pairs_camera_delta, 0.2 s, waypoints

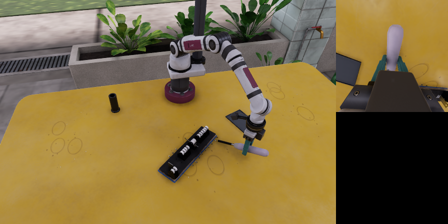R 330 156 1013, 2 73 69, -63 54 -55, 30. Camera 860, -2 -73 -68

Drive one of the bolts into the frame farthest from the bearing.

position x=-1 y=+2 z=+1 grip=-30
